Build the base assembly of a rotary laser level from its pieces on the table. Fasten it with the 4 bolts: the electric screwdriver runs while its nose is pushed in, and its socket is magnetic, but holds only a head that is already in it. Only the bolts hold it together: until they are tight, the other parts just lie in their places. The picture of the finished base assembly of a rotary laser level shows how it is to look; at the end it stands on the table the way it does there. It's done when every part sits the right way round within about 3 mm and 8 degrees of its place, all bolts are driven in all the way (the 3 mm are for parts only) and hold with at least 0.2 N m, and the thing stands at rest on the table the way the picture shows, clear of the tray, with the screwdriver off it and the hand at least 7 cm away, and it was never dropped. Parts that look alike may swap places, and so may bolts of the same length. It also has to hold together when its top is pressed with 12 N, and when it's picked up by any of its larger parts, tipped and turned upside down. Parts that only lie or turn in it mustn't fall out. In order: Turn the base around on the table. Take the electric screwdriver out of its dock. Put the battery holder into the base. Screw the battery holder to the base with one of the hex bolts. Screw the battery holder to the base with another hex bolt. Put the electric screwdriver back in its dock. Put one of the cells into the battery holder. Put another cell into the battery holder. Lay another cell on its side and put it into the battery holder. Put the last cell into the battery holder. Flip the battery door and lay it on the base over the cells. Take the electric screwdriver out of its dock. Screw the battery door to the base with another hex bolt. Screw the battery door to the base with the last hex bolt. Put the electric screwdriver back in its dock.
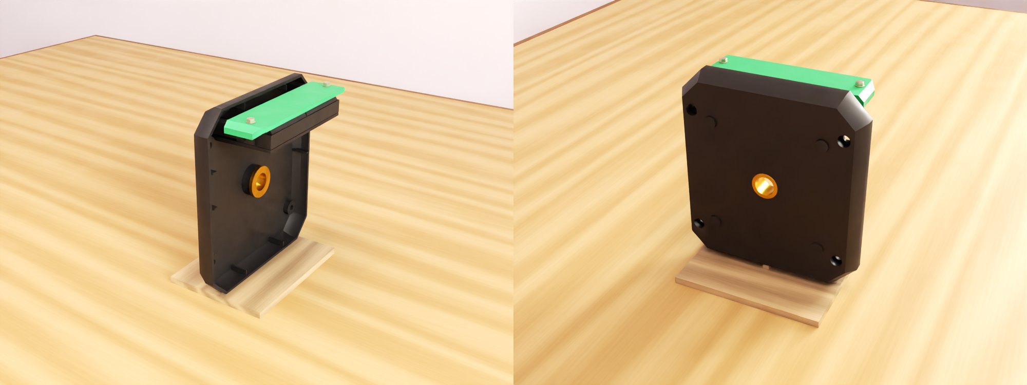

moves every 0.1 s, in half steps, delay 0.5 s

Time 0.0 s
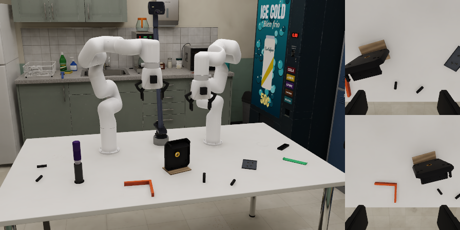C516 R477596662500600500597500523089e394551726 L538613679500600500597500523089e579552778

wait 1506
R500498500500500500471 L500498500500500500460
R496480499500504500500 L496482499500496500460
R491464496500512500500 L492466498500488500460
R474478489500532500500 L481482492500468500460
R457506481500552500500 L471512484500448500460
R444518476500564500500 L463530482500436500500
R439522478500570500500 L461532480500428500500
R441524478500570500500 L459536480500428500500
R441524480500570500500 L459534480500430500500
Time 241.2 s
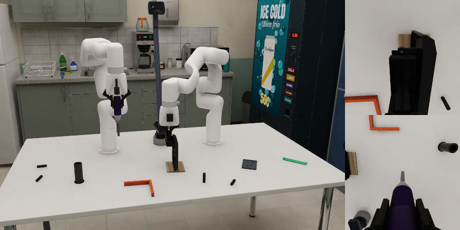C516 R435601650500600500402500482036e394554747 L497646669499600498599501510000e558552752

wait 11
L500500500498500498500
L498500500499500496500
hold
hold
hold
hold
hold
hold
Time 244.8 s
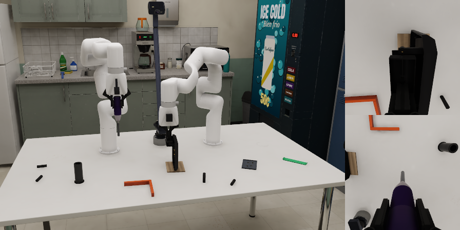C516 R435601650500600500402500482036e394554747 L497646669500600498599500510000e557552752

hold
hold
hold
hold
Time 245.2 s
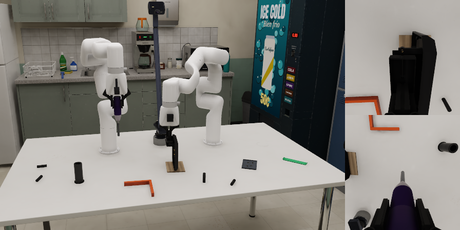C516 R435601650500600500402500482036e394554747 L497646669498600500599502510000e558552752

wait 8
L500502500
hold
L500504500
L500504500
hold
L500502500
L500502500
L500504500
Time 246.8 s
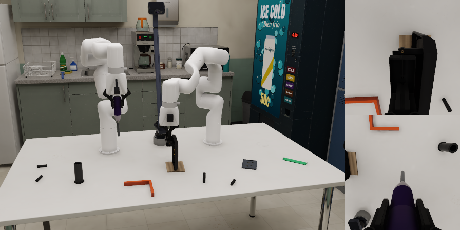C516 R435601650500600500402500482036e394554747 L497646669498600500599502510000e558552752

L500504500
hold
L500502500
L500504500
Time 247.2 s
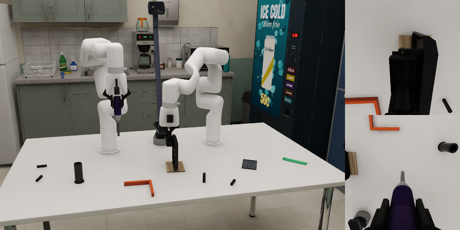C516 R435601650500600500402500482036e394554747 L497647669498600500599502510000e557552752

hold
L500502500
L500502500
hold
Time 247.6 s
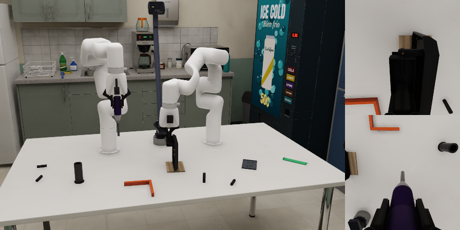C516 R435601650500600500402500482036e394554747 L497648669498600500599502510000e557552751

hold
L500500500
hold
hold
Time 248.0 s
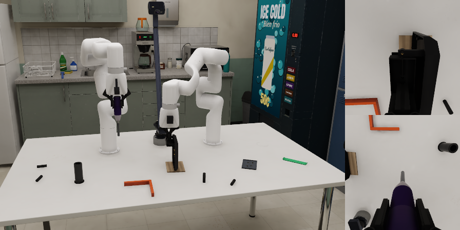C516 R435601650500600500402500482036e394554747 L497648669498600500599502510000e557552751

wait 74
L500502500
L500504500
hold
L500502500
L500502500
L500504500
L500504500
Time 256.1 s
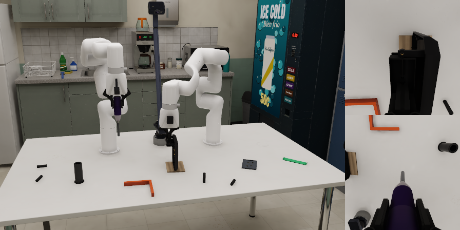C516 R435601650500600500402500482036e394554747 L497649669498600500599502510000e557552751

hold
hold
hold
L500500500
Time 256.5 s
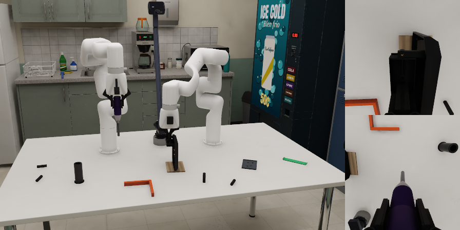C516 R435601650500600500402500482036e394554747 L497649669498600500599502510000e557552751

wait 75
L500500500500500500514
hold
L500500500500500500507
L500496500
L500492500
L500486498
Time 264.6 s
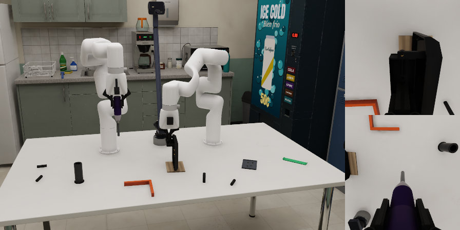C516 R435601650500600500402500482035e394554747 L497650669498600500599502510000e557552751

L500482500
L500480500
L500480502
L500482500
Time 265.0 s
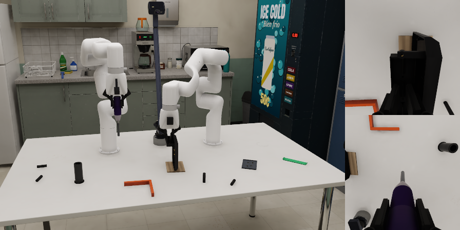C516 R435601650500600500402500482035e394554747 L497650669498600500599502510016e557552751

L498484500
L500490500
hold
hold
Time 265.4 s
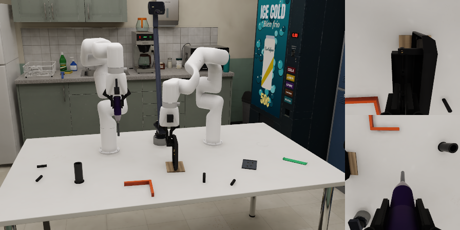C516 R435601650500600500402500482035e394554747 L497646669498600500599502510006e558552752

hold
hold
hold
hold
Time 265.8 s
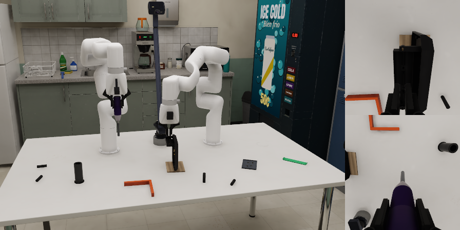C516 R435601650500600500402500482035e394554747 L497643669498600500599502510006e558551753

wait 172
R505494503500498500500 L500492500500498500500
R519484508500494500500 L504472501500494500500
R538480516500490500500 L516464501500484500500
R560488528500482500500 L538480502502462500500
R578498536500476500500 L560502504506444501500
R590498541500472500500 L569508504506436501500
R593496543500472500500 L569508502506432501500
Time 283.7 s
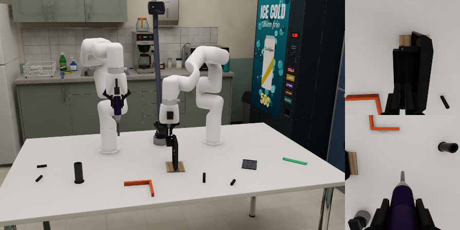C516 R436600651500600500402500481035e394554747 L497642669498600500599502512006e559551754

R597494544500472500500 L571514504506430499500
R594496539500472500500 L571516504506430499500
R596498540500470498500 L570520506506430499500
R592500541500472500500 L571524504506432499500
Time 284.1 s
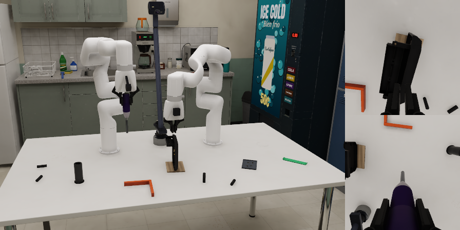C516 R450598657499600500406499466035e394554745 L507638670497600501591502542006e563550759

R591500543500472500500 L570528508509432498500
R594500548500472500500 L574530507509430498500
R595496546500472498500 L572532508507430497500
R591494543500472498500 L573530504507430495500
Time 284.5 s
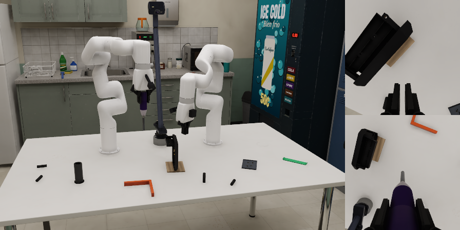C516 R471598666499600500416499446035e397552740 L523641671496600504556499583006e566550763

R589496543500472500500 L571530504509430496500
R583498541500474500500 L567528503509432496500
R571498535500478500500 L567526503509432494500
R558498528500482498500 L569528504509432494500
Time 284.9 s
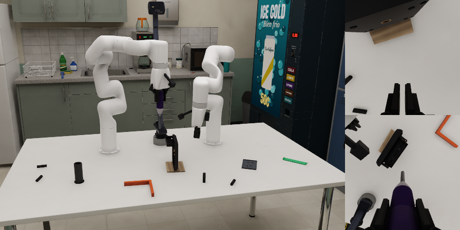C516 R489598675499600500427499432035e403551734 L536647672494600507513494599006e567550765

R550500524500484498500 L575528505509430494500
R538498516500488500500 L572528506509432494500
R519498508 L568528506510432492500
L570530508510432492500
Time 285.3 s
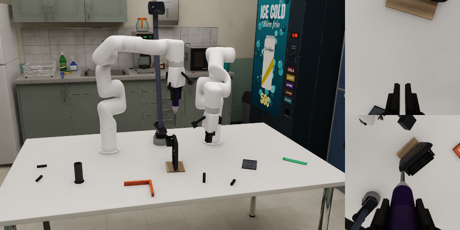C516 R508598684499600500443499418035e412550726 L552653673493599510461488591006e568550765

L569528504510432492500
R498498500 L573528504510430490500
L571528504510432490500
L571526504510432490500
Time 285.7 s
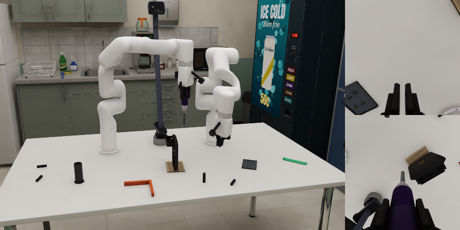C516 R519598689499600500453500412035e420551721 L567659674491599513420485558006e568550761

L566528505512434490500
L561528502510442492500
L553534502508452491500
L536538501506464493500
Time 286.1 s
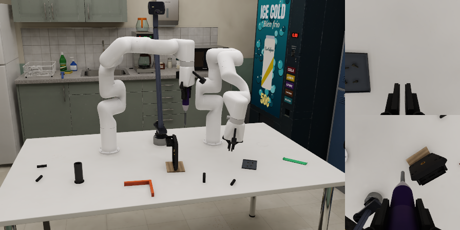C516 R520598690499600500454500411035e420552721 L583666675490598516401488508006e569551755

L518542500503482496500
L506536499
L500518500
hold
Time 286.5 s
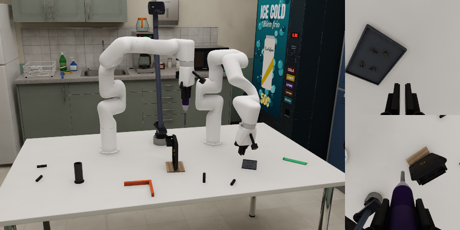C516 R520598690499600500453500411035e420552721 L597672676488597519408496460006e572552747

hold
hold
hold
hold
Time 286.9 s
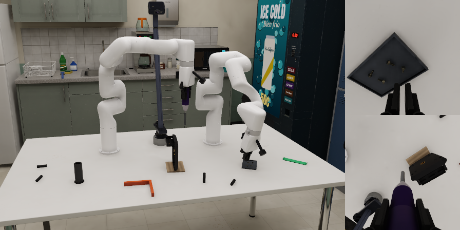C516 R520598690499600500453500411035e420552721 L602681676488597520416500445006e573555739

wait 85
L500502500
L500512500502504500500
L500522498504508503500
L498524498504506503500
L500518500502502500500
L500512500
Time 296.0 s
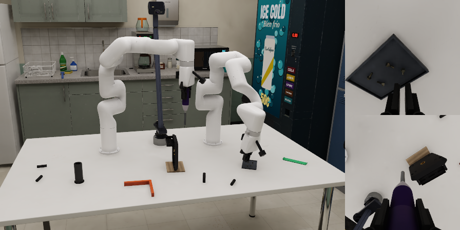C516 R520598690499600500453500411035e420552721 L602681676488597519416500445006e573555739

L500506498
L500504498
L500502498
L500502500
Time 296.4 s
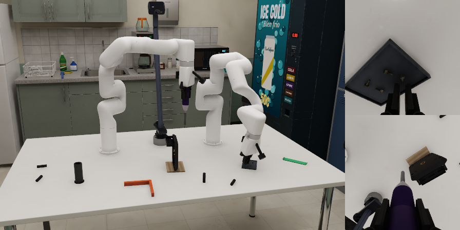C516 R520598690499600500453500411035e420552721 L602685676487597522414500449006e574556735

L500502502
L500502502
L500502502
L500502500500500500495
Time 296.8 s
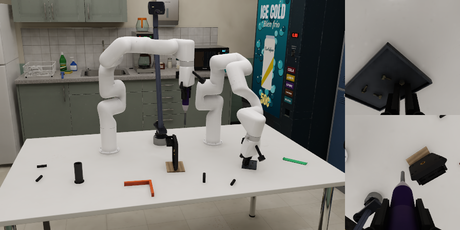C516 R520598690499600500453500411035e420552721 L602686676488597522414501449006e574557734

hold
hold
L502502502500500500495
hold
hold
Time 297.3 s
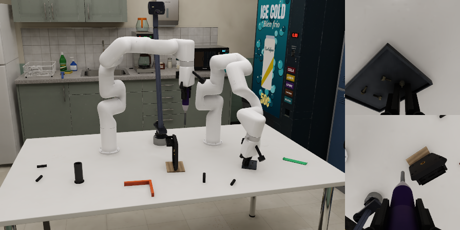C516 R520598690499600500453500411035e420552721 L602687676488597522414501449006e574557734

L500502500
hold
hold
hold
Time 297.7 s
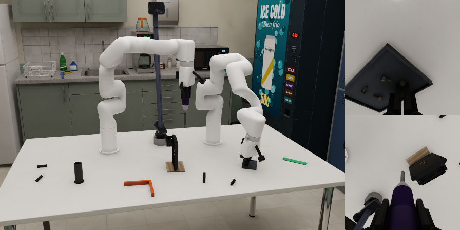C516 R520598690499600500453500411035e420552721 L603687676488597522414500449002e574557734

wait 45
R502498500 L500498500
R515498499 L498482502500502502500
R527500495500498500500 L494462501499506504500
R527508497 L477454502496518511500
R521514498 L458462508493532523500
R514516501 L445468509490542531500
R504516499 L441472510487546534500
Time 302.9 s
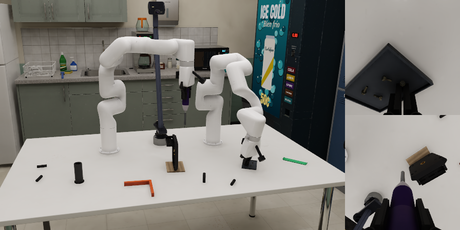C516 R520598690499600500453500412035e420552721 L603687676488597522414501449002e574557734

R500510500 L437476510483546535500
L439478510481546535500
L437478510479546534500
L437476510477544532500
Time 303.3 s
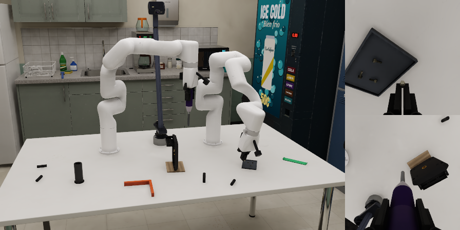C516 R525600689499600500454500411035e425553718 L597679677482596521408491461002e573554741

L437476510475544534500
L437478510472544535500
L439476510471542533500
L441476510469538532500
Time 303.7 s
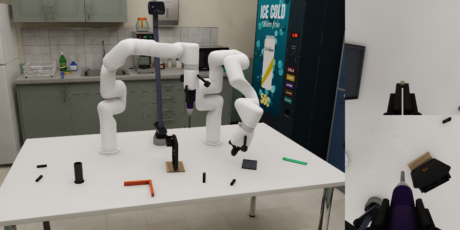C516 R526602689499600500454500411035e425553718 L584673679465592518407464498002e572552747

L439474510465538532500
L440476512465538532500
L438476512463536531500
L440476512461534533500
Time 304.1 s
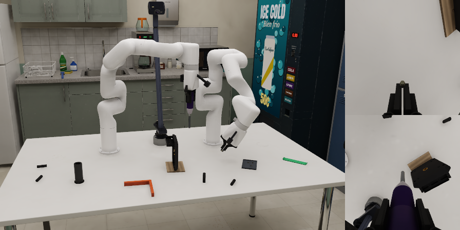C516 R526602689499600500454500411035e425553718 L570668681449584516424447537002e571551751

L443476511459532531500
L443476511457530530500
L445478511460528529500
L445480511460526527500
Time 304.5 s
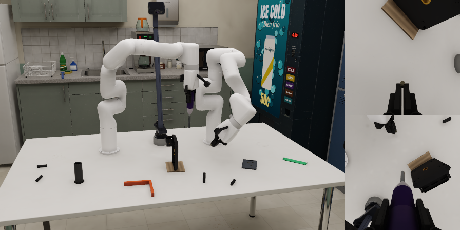C516 R526602689499600500454500411035e425553718 L557662684435574513453446569002e570551755

L451480509463522523500
L458484508467516520500
L466486507474512517500
L472490507479510514500
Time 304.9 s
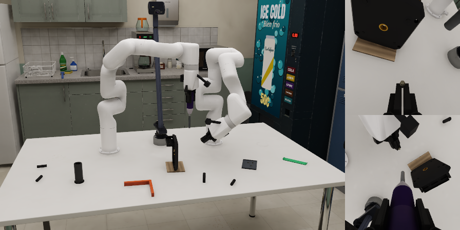C516 R526602689499600500454500411035e425553718 L542656686420560510487467594002e569550758

L485494501488506508500
L496498501
hold
hold
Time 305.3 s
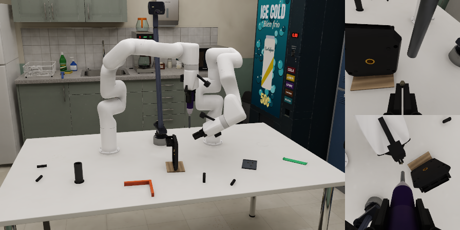C516 R526602689499600500454500411035e425553718 L533653688414550509504490599002e568550760

hold
hold
hold
hold
